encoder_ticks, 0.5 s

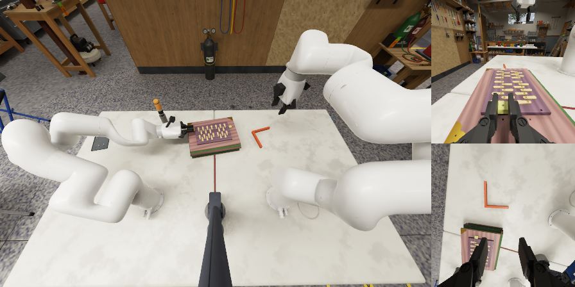R joints -17 -28 17 126 8 82 67, 400 -298 330, 0 1 -100, -94 -34 0, 50. L joints 102 -53 -112 146 63 43 -156, 436 148 122, 18 -98 -7, -98 -18 0, 16. Camera -91 -1 794, 53 -1 -85, -1 -100 0
1857,1726,2241,3477,2143,2977,2810,50,3207,1448,775,3710,2769,2535,276,16

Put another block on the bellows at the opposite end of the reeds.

1857,1725,2241,3477,2143,2978,2810,50,3221,1449,758,3705,2774,2541,264,0
